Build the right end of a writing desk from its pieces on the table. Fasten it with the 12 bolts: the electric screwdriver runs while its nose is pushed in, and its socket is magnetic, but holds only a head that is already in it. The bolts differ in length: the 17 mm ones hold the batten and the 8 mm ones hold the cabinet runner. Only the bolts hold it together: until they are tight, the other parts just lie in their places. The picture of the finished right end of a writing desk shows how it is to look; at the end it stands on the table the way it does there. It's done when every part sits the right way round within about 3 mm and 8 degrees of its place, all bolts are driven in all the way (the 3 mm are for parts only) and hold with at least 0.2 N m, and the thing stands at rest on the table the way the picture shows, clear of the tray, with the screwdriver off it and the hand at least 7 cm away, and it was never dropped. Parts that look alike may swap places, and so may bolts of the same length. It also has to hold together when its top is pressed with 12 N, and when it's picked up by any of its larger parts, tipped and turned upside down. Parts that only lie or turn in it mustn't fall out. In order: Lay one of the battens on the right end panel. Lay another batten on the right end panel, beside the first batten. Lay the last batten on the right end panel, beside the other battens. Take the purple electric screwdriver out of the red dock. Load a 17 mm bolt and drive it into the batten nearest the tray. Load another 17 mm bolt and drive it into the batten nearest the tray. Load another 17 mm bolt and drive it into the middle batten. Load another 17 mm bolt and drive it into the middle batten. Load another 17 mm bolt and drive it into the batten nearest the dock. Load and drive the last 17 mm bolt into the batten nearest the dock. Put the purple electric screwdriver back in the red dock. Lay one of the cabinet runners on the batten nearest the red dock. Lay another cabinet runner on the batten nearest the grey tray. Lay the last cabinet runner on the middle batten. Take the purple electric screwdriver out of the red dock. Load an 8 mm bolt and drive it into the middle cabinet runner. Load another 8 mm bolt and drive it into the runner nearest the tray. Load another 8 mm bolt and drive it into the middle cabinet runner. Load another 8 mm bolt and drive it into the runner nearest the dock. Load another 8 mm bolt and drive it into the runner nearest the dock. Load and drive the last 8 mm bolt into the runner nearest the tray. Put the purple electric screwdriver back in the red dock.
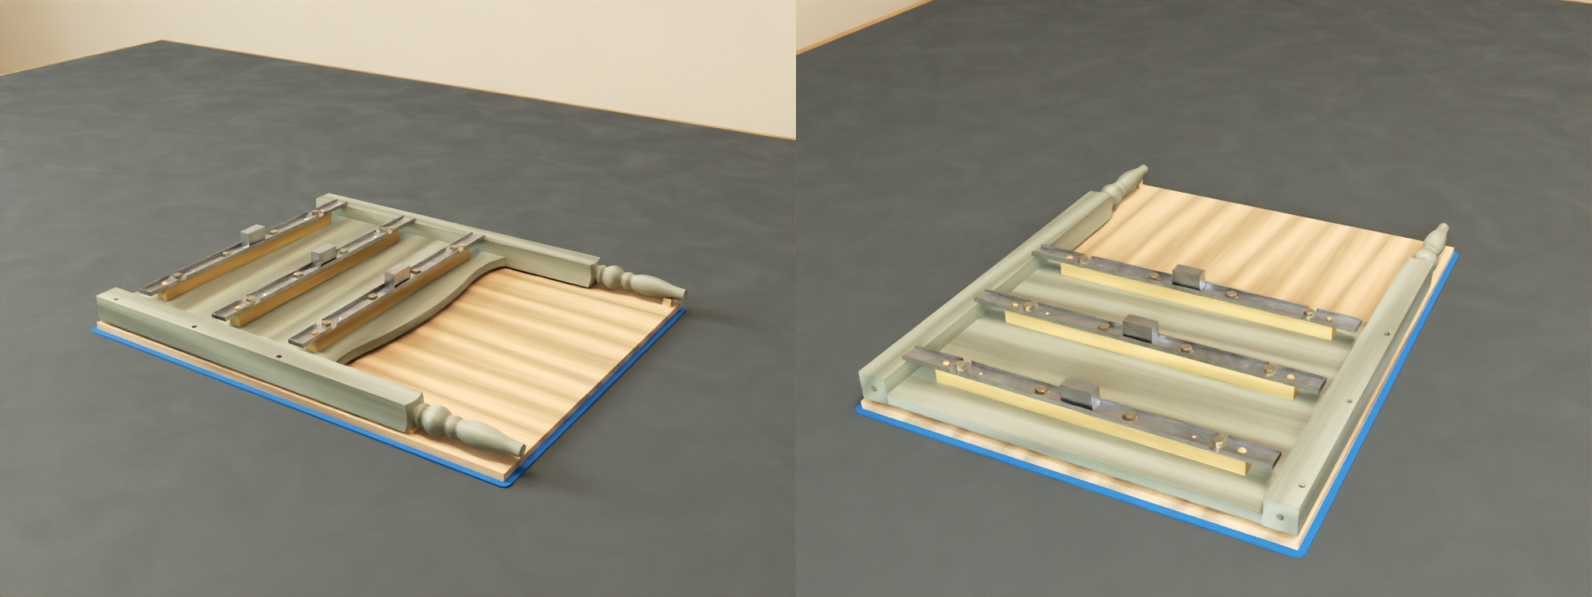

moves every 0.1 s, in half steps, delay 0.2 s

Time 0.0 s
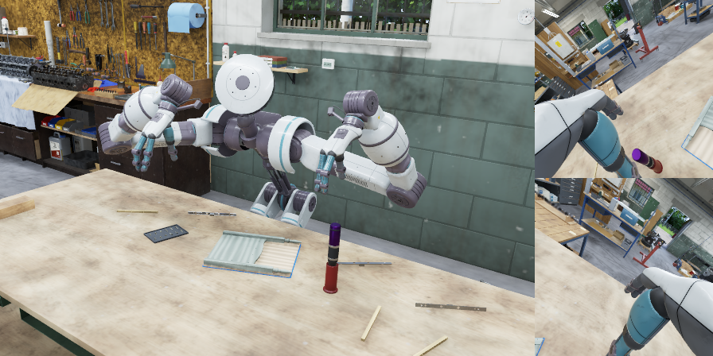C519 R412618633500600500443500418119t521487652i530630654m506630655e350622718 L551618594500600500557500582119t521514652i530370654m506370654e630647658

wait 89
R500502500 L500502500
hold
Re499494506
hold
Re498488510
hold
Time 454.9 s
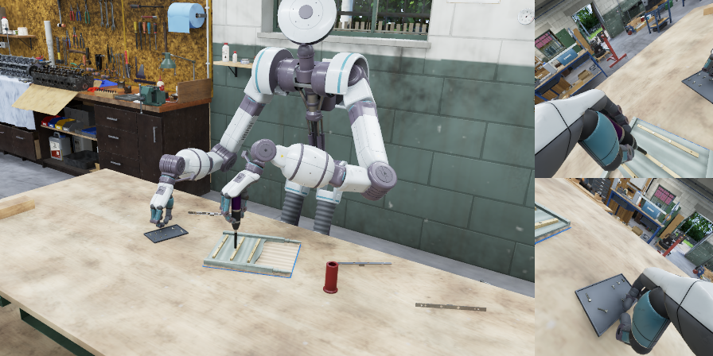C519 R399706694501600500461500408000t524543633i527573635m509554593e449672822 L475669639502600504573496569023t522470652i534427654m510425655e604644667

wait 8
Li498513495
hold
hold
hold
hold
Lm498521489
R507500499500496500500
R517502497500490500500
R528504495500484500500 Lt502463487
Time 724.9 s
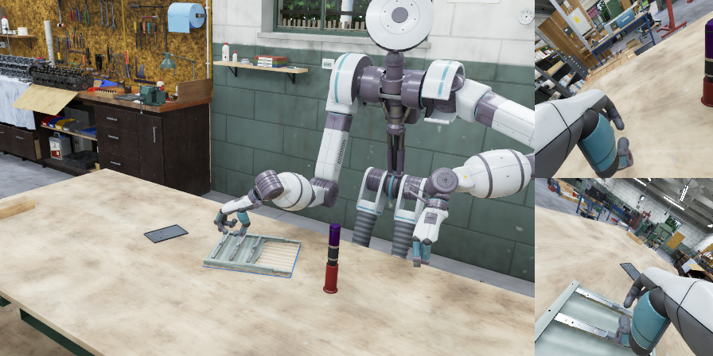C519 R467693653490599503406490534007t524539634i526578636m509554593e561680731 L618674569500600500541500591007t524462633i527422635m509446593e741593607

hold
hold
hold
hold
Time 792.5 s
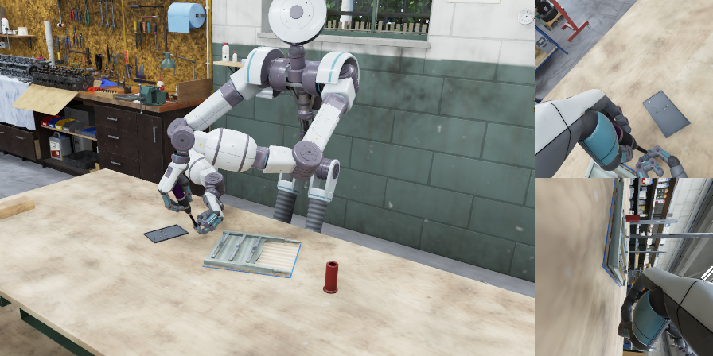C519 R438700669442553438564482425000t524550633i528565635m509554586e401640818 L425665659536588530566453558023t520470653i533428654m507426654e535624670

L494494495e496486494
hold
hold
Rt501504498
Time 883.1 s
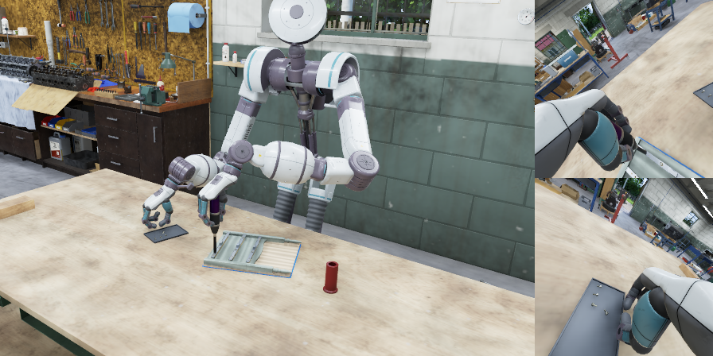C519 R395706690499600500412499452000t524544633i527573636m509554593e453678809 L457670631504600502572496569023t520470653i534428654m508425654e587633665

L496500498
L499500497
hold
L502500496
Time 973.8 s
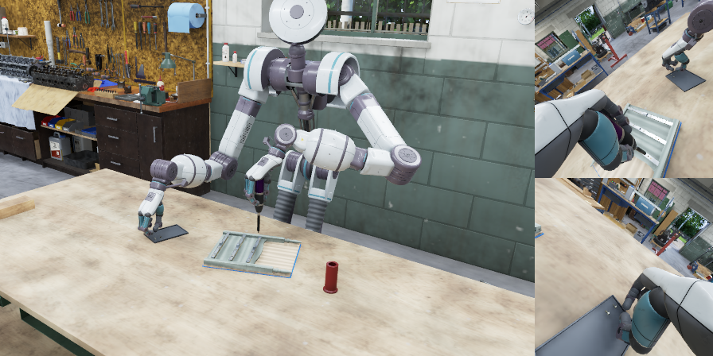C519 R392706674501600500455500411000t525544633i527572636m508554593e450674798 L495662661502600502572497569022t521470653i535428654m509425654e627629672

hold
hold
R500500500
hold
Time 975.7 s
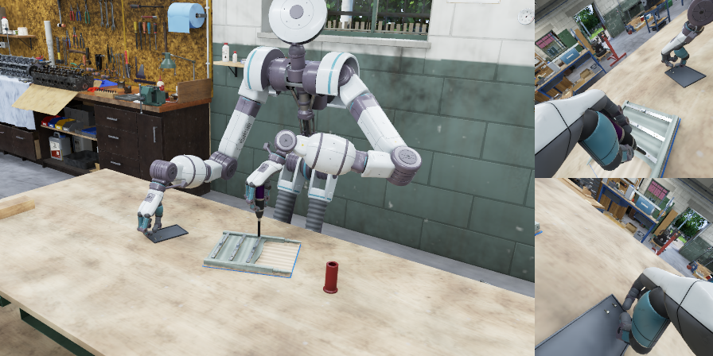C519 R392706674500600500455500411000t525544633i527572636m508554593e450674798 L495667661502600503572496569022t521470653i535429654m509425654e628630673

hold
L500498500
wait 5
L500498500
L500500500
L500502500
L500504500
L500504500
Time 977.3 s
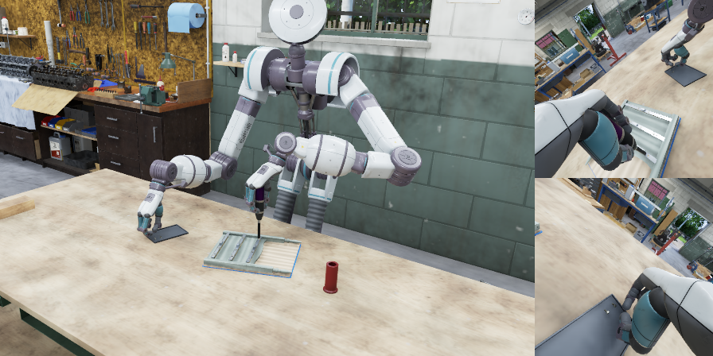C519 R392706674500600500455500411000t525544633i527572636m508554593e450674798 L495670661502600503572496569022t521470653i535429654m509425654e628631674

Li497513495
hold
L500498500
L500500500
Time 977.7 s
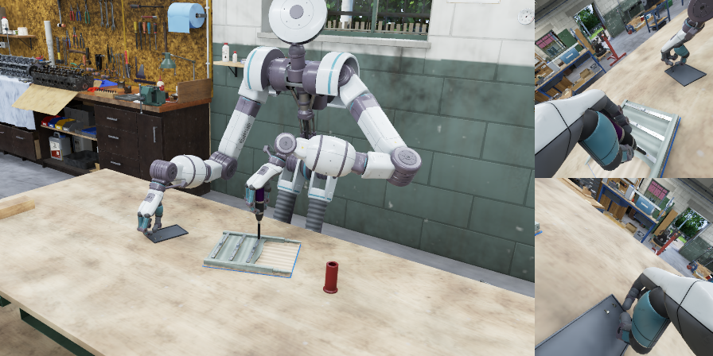C519 R392706674500600500455500411000t525544633i527572636m508554593e450674798 L495670661502600503572496569022t521470653i535429654m509425654e628631674

L500504500
L500508500
hold
L500506500
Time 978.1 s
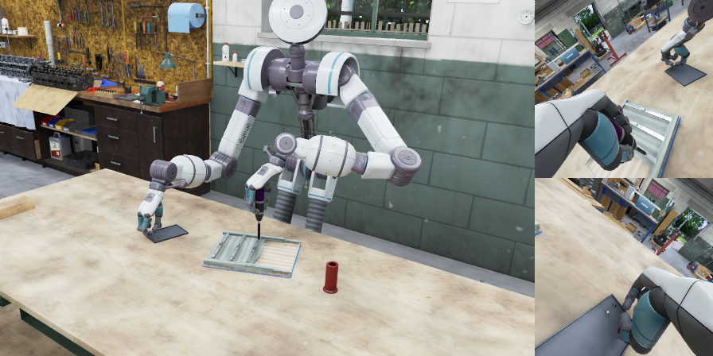C519 R392706674500600500455500411000t525544633i527572636m508554593e450674798 L495670661502600503572497569022t521470653i535429654m509425653e628631674

L500506500
hold
hold
hold
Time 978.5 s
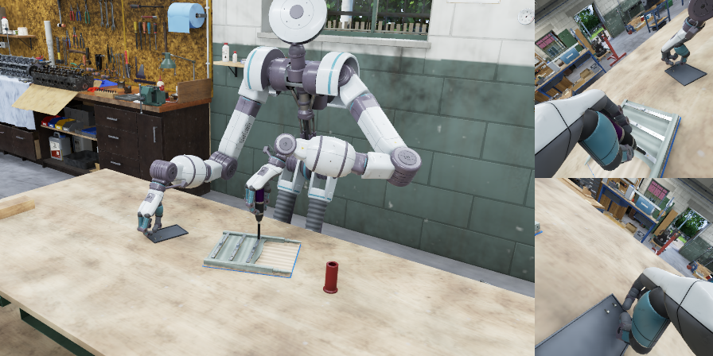C519 R392706674500600500455500411000t525544633i527572636m508554593e450674798 L495670661502600503572497569022t521470653i535429654m509425653e628631674

hold
L500506500
hold
hold
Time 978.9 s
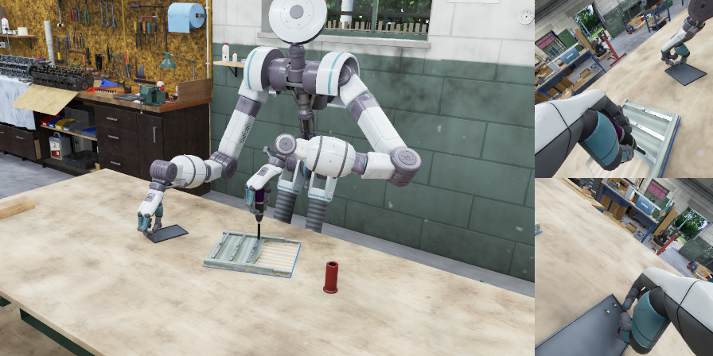C519 R392706674500600500455500411000t525544633i527572636m508554593e450674798 L495670661502600503572497569022t521470653i535429654m509425653e628631674

hold
hold
L499506502
hold
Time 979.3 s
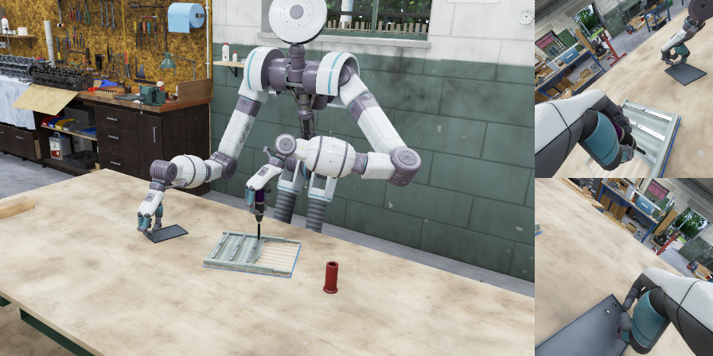C519 R392706674500600500455500411000t525544633i527572636m508554593e450674798 L495671661502600503572497569022t521470653i535429654m509425653e628632674

hold
hold
hold
hold
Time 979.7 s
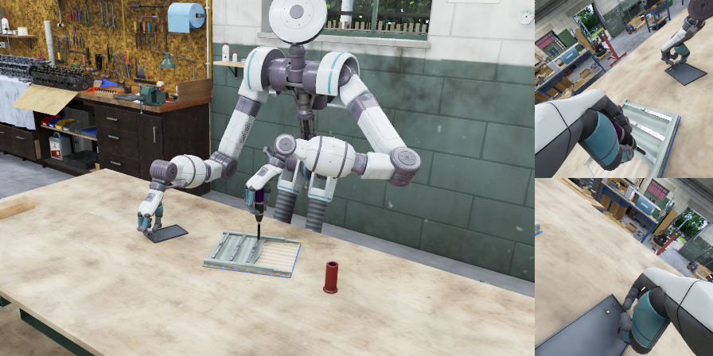C519 R392706674500600500455500411000t525544633i527572636m508554593e450674798 L495671661502600502572497569022t521470653i535429654m509425653e628632674

L502506501
hold
L500506500
L500508500
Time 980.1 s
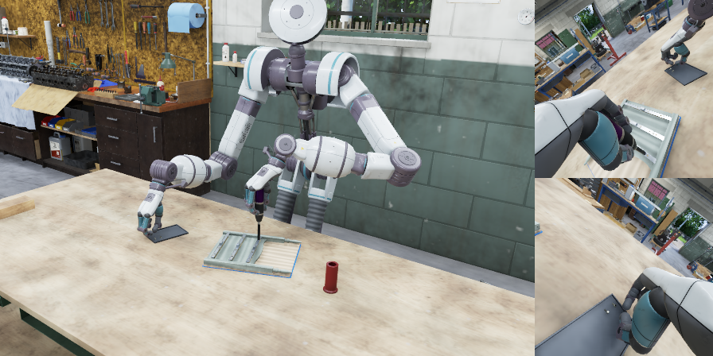C519 R392706674500600500455500411000t525544633i527572636m508554593e450674798 L495671661502600502572497569022t521470653i535429654m509425653e628632674

hold
hold
hold
L500508500
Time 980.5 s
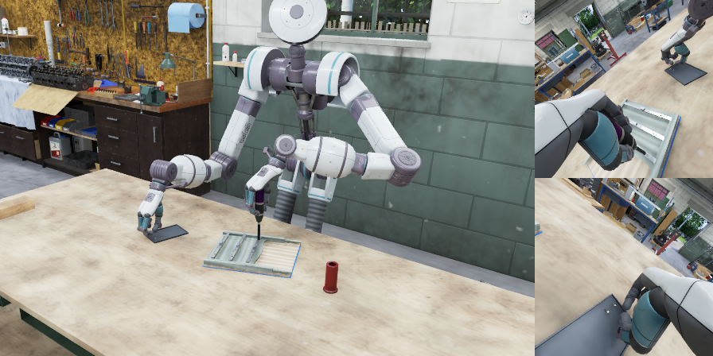C519 R392706674500600500455500411000t525544633i527572636m508554593e450674798 L495671661502600503572497569022t521470653i535429654m509425653e628632674

hold
hold
L501508503
hold
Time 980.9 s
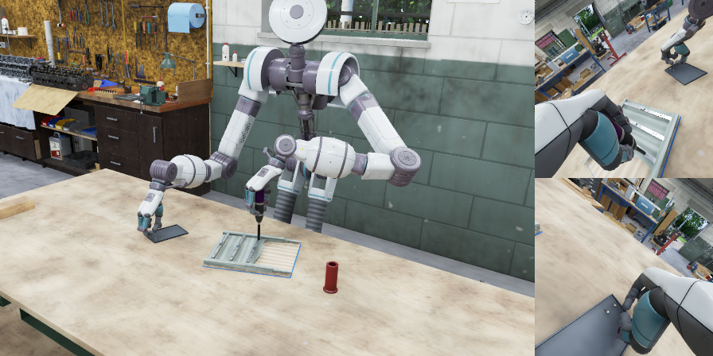C519 R392706674500600500455500411000t525544633i527572636m508554593e450674798 L495671661502600503572497569022t521470653i535429654m509425653e628632674

hold
L499508502t499464488m499519490
Li496515494
hold
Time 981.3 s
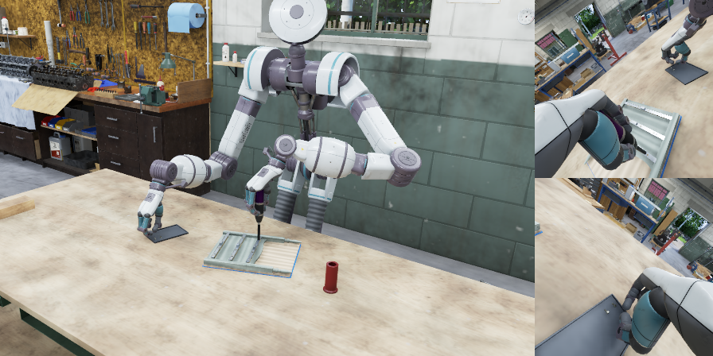C519 R392706674500600500455500411000t525544633i527572636m508554593e450674798 L495671661502600502571497570022t525470653i535427654m508426653e628632675

Li496514495
hold
hold
hold
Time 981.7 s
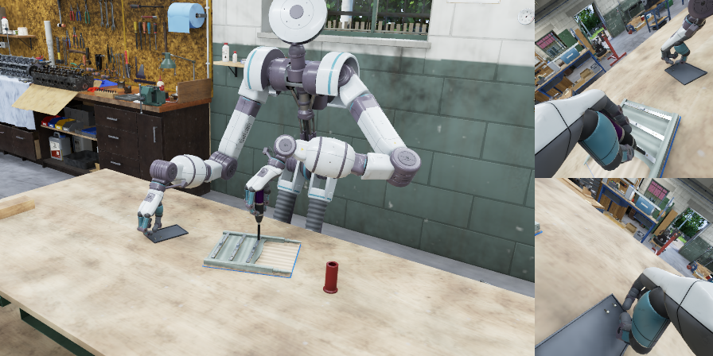C519 R392706674500600500455500411000t525544633i527572636m508554593e450674798 L495672661502600502572497569023t521470653i534428654m508425653e628632675

hold
Le476616588
hold
L504504500
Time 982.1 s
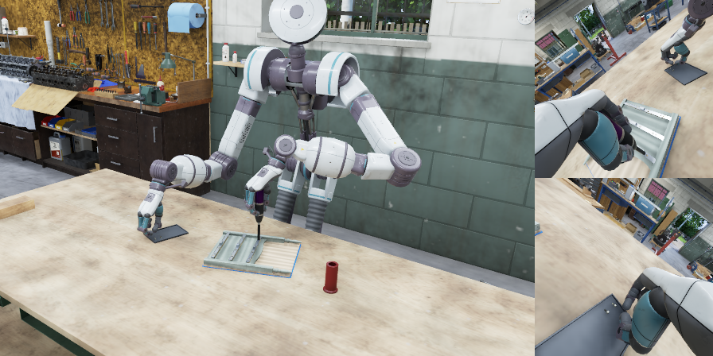C519 R392706674500600500455500411000t525544633i527572636m508554593e450674798 L495672661502600502572497569023t521470653i534428654m508425653e628632675

L503492499
L499488502t498464487
L500486500
L500484500
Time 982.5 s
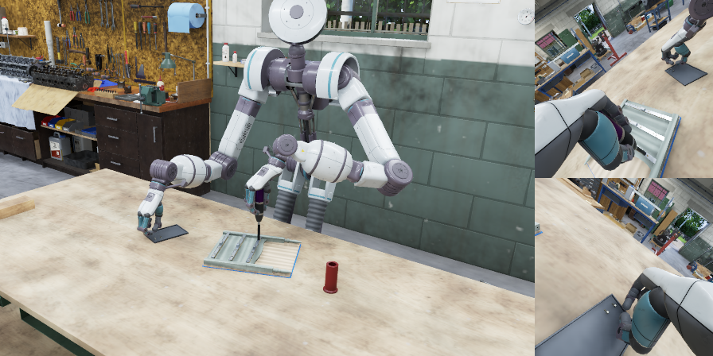C519 R392706674500600500455500411000t525544633i527572636m508554593e450675798 L495671661502600503572497569023t522470653i534428654m508425653e624646685

hold
Lt503464488
hold
hold
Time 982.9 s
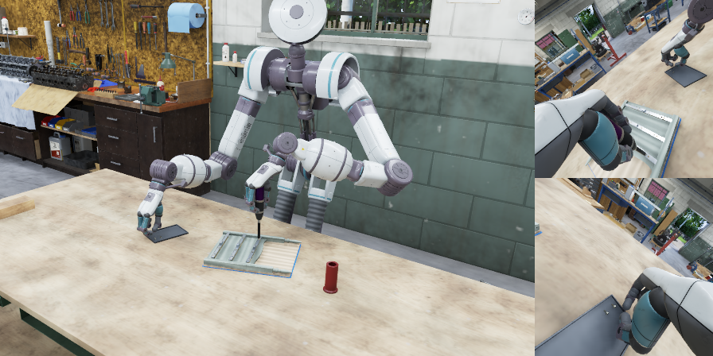C519 R392705674500600500455500411000t525544633i527572636m508554593e450674798 L495669661502600503572497569023t519470653i534429654m508425654e624646684

hold
hold
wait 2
Lt504464488
hold
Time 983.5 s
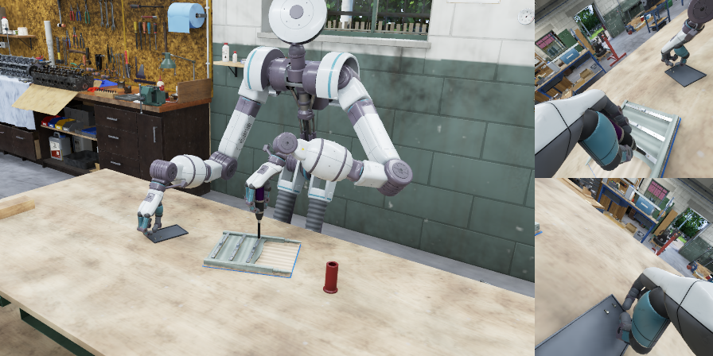C519 R392706674500600500455500411000t525544633i527572636m508554593e450674798 L495669661502600503572497569023t519470653i534429654m508425654e624646684

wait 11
Lt504464488
hold
hold
hold
hold
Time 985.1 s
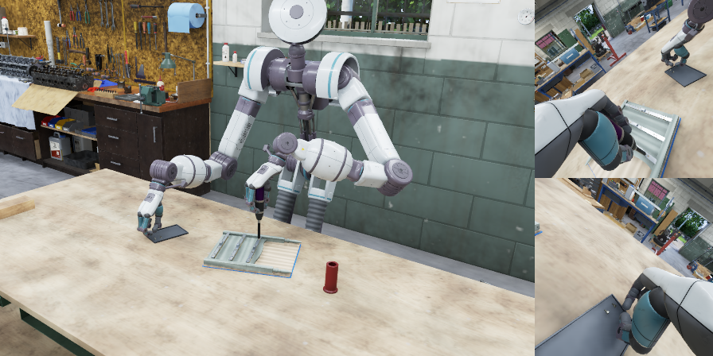C519 R392706674500600500455500411000t525544633i527572636m508554593e450674798 L495669661502600503572497569023t520470653i534429654m508425654e624646684

hold
hold
Lt505464488
hold
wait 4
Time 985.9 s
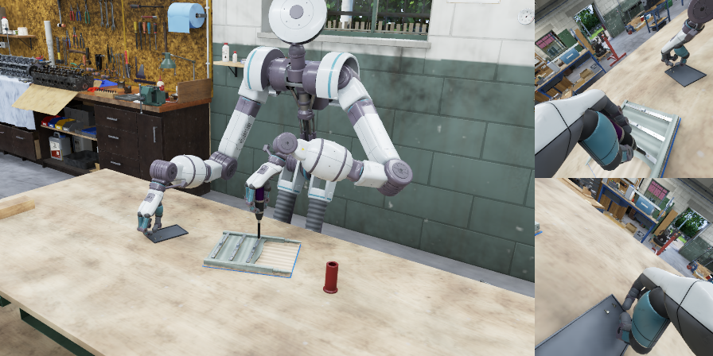C519 R392706674500600500455500411000t525544633i527572636m508554593e450674798 L495669661502600503572497569023t520470653i534428654m508425654e624646684

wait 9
R504500500500502500500e496498505
R514502498500504500500e494500508
R527504494500506500500e495502511
R539508491500510500500e505504509
R537508490500510500500
R527512493500506500500e507502503
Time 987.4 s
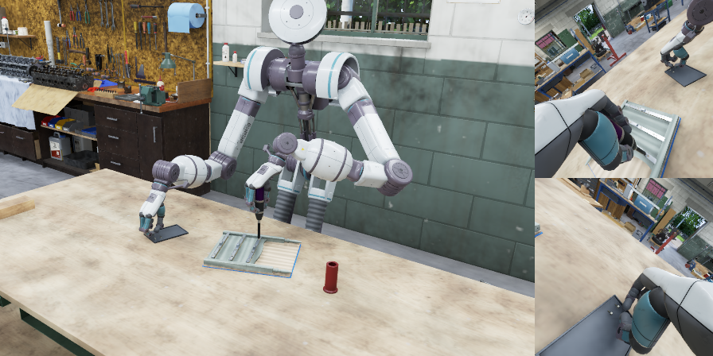C519 R396707673500600500452500412000t525544633i527572636m508554593e450675800 L495669661502600503572496569023t520470653i534428654m508425654e624646684

R514514498
R503510499e493500506
R500508500
R500504500
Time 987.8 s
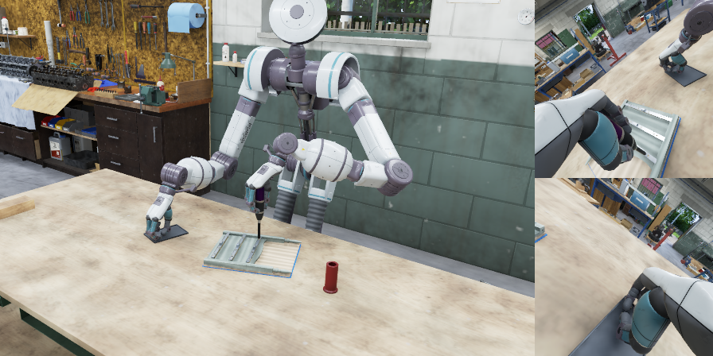C519 R401709672499600500448500414000t525544633i527572636m508554593e451675801 L495669661502600503572496569023t520470653i534428654m508425654e624646684

hold
Ri500501500
Li498513495
hold
Ri499501501
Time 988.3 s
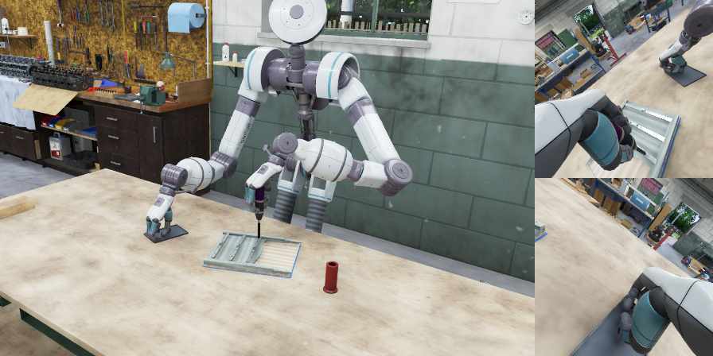C519 R401710672500600500448500414000t525544633i527572635m508554593e450675801 L495669661502600503572497569023t520470653i535429654m508425654e624646684

Rt499501500 Li497512495
Rt499504500i500497501 Lm499521489
Rt500505500i501496501 L500498500
Ri500495500
Rt500504500i500495500
R500502500t500499500i500499500
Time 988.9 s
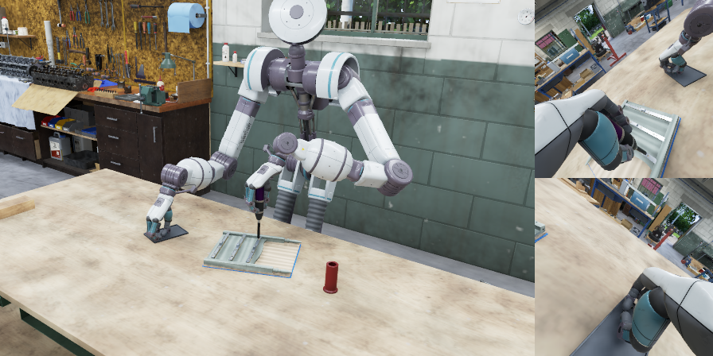C519 R401709672500600500448500414000t524548633i528569635m508554593e450675801 L495669661502600503572497569023t521470653i535429654m510425654e624646684

Rt500502499i500498499m500500498
Rt501504497i501496498m500499496
Rt501506497i501495498
Rm500500496
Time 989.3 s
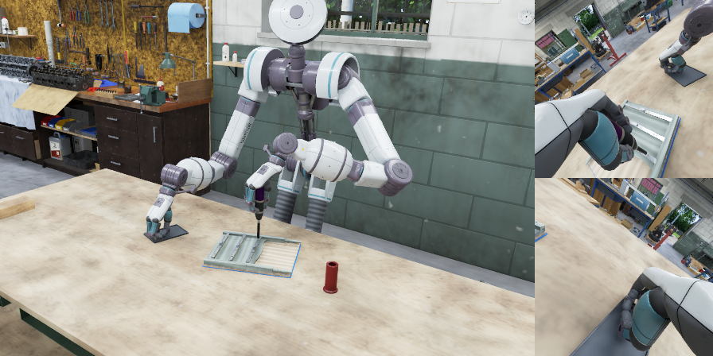C519 R401710672500600500448500414000t524549633i528567635m508554593e450675801 L495669661502600503572497569023t521470653i535429654m510425654e624646684

Rt500503499i500497499m500500496
Rt500504498m500500496
hold
Rt500502499i500499499m500500499 Lm497522488
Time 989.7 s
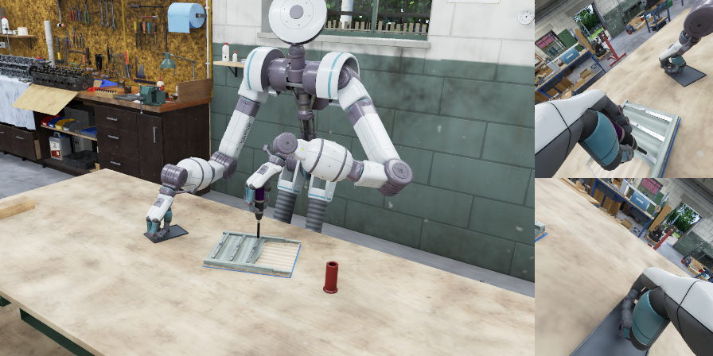C519 R401710672500600500448500414000t524550632i528566635m509554588e450675801 L495669661502600503572497569023t521470653i535429654m510425654e624646684

Rt500497500i500503500m500500503
Rt500494501i499507501m500500503
Ri499507501 Lt504463487
Rt500495501i499507502m500500503
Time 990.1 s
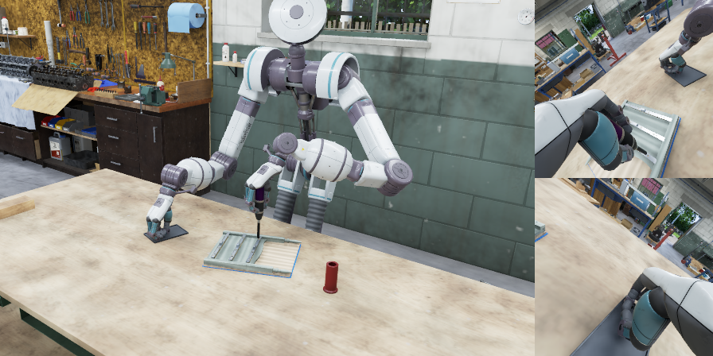C519 R401710672500600500448500414000t524550632i528567634m509554587e451675801 L495669661502600503572497569023t521470653i535429654m510425654e624646684

Ri499505501
Rt500499500m500500503
Ri499503501m500501503 Lt505463487
Li496511496
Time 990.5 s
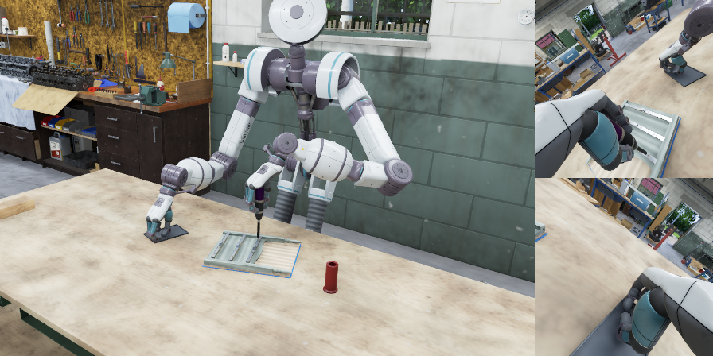C519 R401710672500600500448500414000t524544633i527573635m509554591e450675801 L495669661502600503572497569023t521470653i535429654m510425654e624646684

hold
hold
Li497513495
Ri499501502
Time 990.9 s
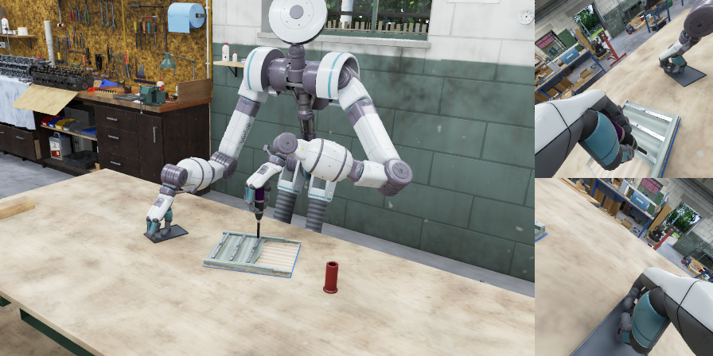C519 R401710672500600500448500414000t524544633i527574635m509554593e450675801 L495669661502600503572497569023t522470653i535428654m510425654e624646684

hold
R500494500 Li497512495
R499488502
Ri500500501
R500494500i500499499 Li496511496
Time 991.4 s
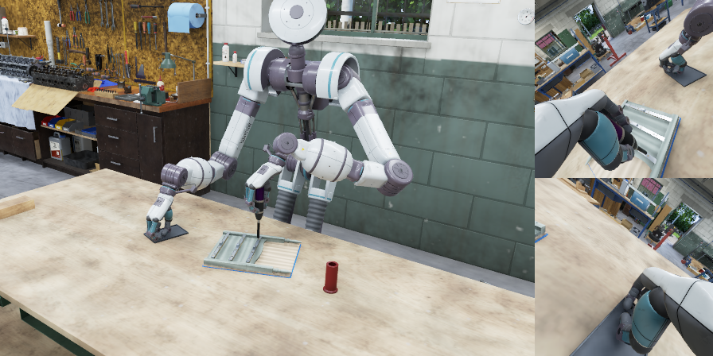C519 R401708672500600500448500414001t524544633i526575637m509554593e450675801 L495669661502600503572496569023t522470653i536428654m510425654e624646684

Ri500498499
hold
Ri500499499 Li497512495
hold
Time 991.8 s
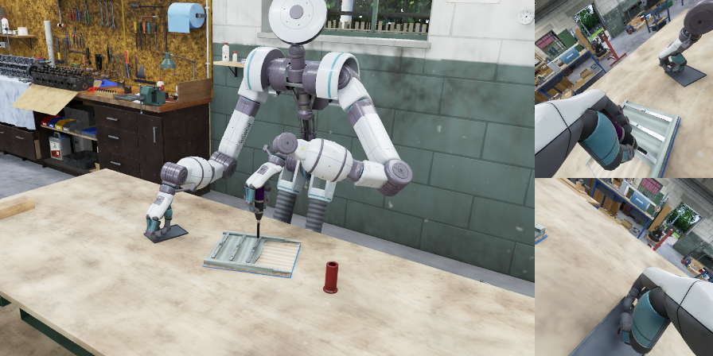C519 R401708672500600500448500414000t524544633i527573636m509554593e450675801 L495669661502600503572497569023t522470653i535428654m510425654e624646684

R490498502
R480496506 Li496512496
R466494511
R460494515
R463494514
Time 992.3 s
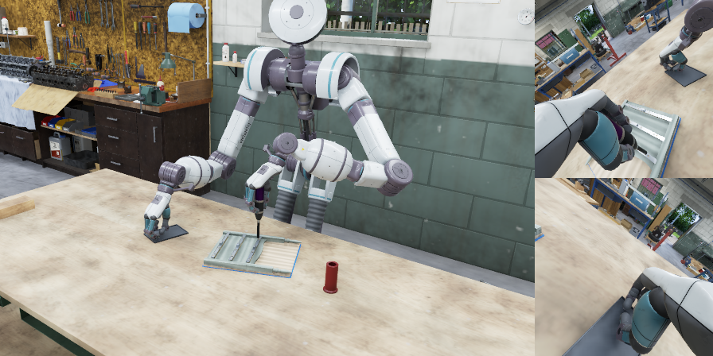C519 R397707673500600500448500414000t524544633i527573635m509554593e448674801 L495669661502600503572497569023t522470653i535428654m510425654e624646684

R472496509 Lt503464487
R484498506
R494498504500502500500
hold
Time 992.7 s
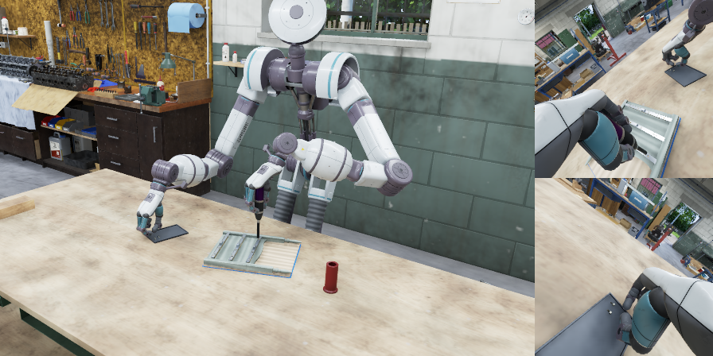C519 R391706675500600500448500414000t524544633i527573635m509554593e445673802 L495669661502600503572497569023t522470653i535428654m510425654e624646684

hold
hold
R500500500 Lt502464488
hold
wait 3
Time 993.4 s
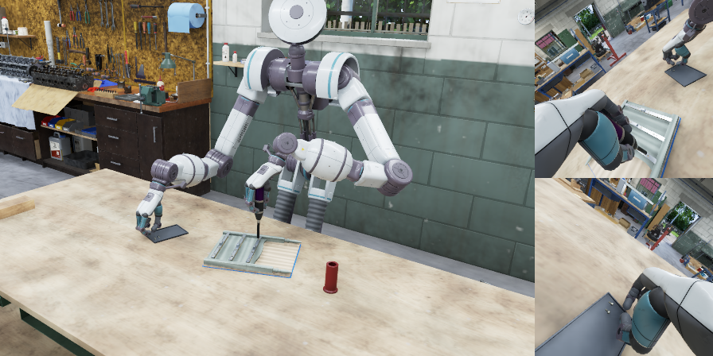C519 R391706675500600500448500415000t524544633i527573635m509554593e445673802 L495669661502600503572497569023t522470653i535428654m510425654e624646684

hold
hold
Li497512496
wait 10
R503500499500496500500t500498500i500502500
R506500496500490500500 Li497511496
R511502494500484500500
R519504491500476500500
R525504489498470499500
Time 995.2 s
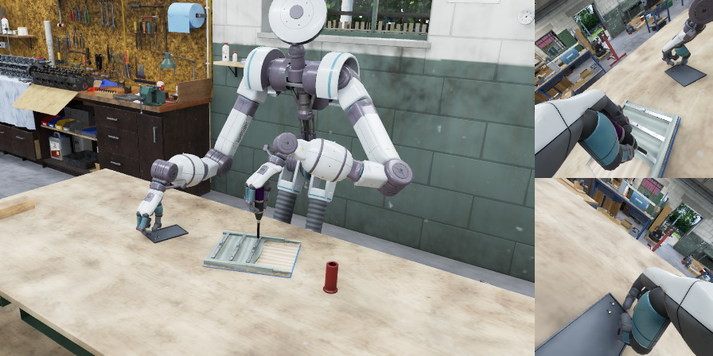C519 R392706675500600500452500412002t524542633i527575635m509554593e443672802 L495669661502600503572497569023t522470653i535428654m510425654e624646684

R527502488499470497500
R524504491501472498500
R516508494500480500500
R508512497498488499500
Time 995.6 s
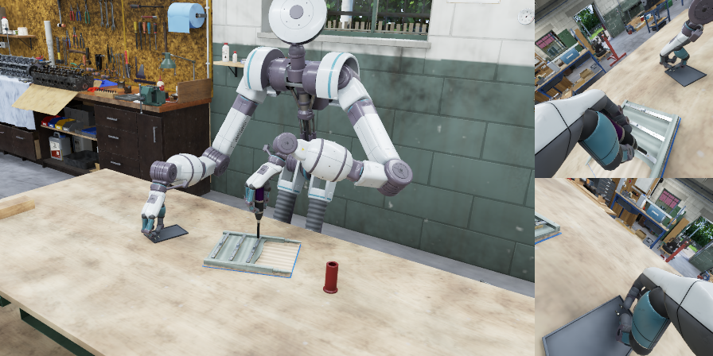C519 R397707672500600500471500404003t524542633i527575635m509554593e439670803 L495669661502600503572497569023t522470653i535428654m510425654e624646684

R505510498
R503506499
Lt502464488m497523488
hold
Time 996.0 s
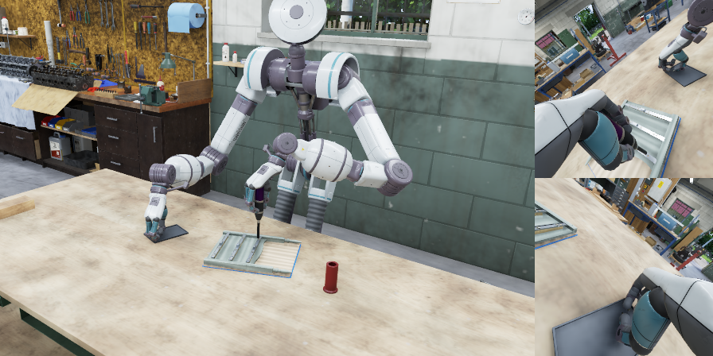C519 R399709672500600500478500402003t524542633i527575635m509554593e439670804 L495669661502600503572496569023t522470653i535428654m510425654e624646684

hold
Lm498522488
hold
hold
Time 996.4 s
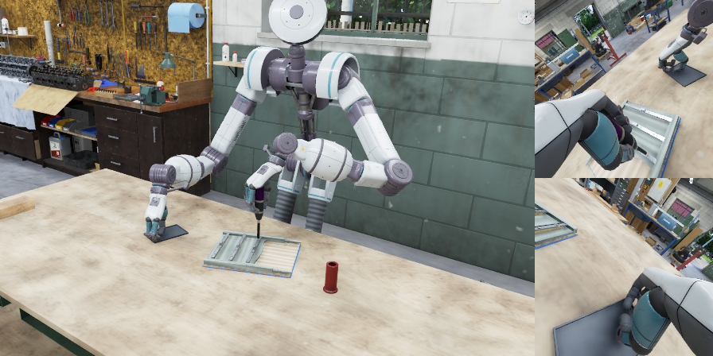C519 R399709672500600499478500402003t524542633i527575635m509554593e439670804 L495669661502600503572497569023t522470653i535428654m509425654e624646684

R499502502 Lm496523487
Ri499500500 Li497510496
R500502504 Lt502465488
R501502507 Li498511496m499520489
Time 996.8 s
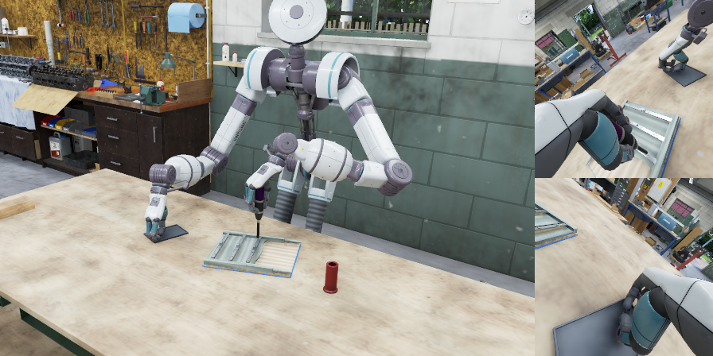C519 R399709672500600499478499402002t524542633i527575635m509554593e439670804 L495669661502600503572497569023t522470653i535428654m509425654e624646684

R500502509 Lt502464488m500519490
R501500507
R501502507
R501502507 Lm499520489
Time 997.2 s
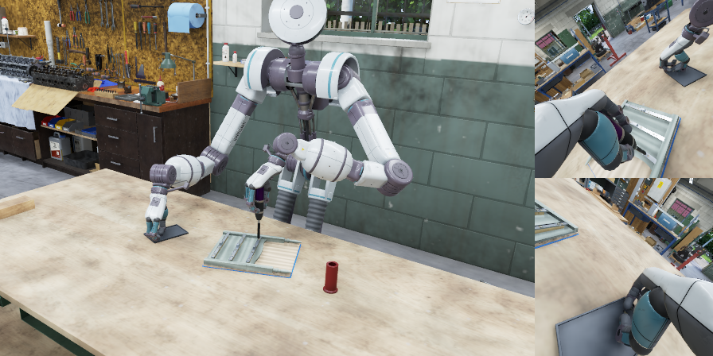C519 R399709673500600499478499402003t524542633i527575635m509554593e439671805 L495669661502600503572497569022t522470653i536428654m508425653e624646684

R500502509
R502502510 Lt501464488m500520490
R503502508i499501501 Lt501465488m502518491
R501502507
